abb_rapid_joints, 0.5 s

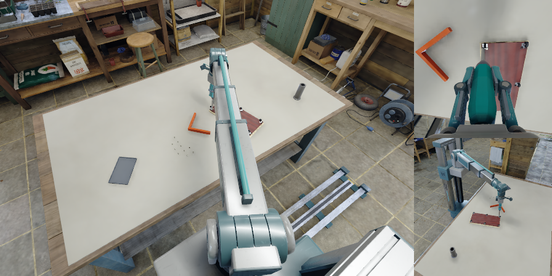R joints 29 88 164 164 3 -86 -44, 751 -383 156, 5 2 -100, 26 -97 -1, 28. Torso joints 680. Base. Camera 18 130 902, 51 -33 -79, -54 -84 0
MoveAbsJ [29.5,88.1,164.5,164.5,2.9,-85.7,-44.4], vmax, fine, tool0;
g_MoveTo 27.9;
Set_torso [680.0];
Set_base [0.0,0.0,0.0];

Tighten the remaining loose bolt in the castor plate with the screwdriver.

MoveAbsJ [29.4,87.1,165.7,165.7,3.0,-84.7,-44.4], vmax, fine, tool0;
g_MoveTo 0.0;
